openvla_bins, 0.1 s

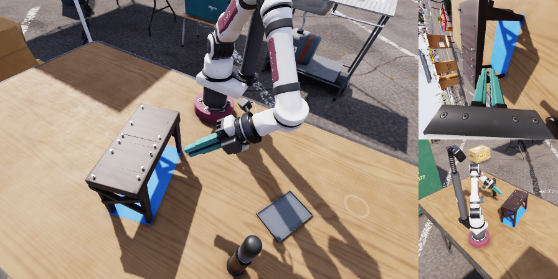R -44 28 525, -82 32 47, 56 62 55, 6. Camera 619, 7 -65 -76

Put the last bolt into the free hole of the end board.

123 120 129 151 115 122 11
